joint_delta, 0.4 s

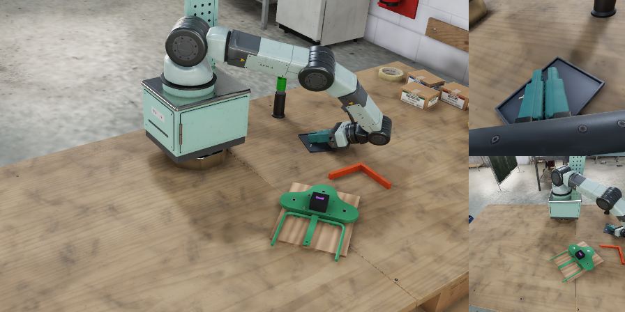R joints -49 93 23 51 7 99 29, 132 374 781, -80 -47 -37, -50 87 0, 6. Camera 1353 -860 1736, -68 51 -52, 57 82 5

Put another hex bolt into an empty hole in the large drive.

R518461495558497462497494
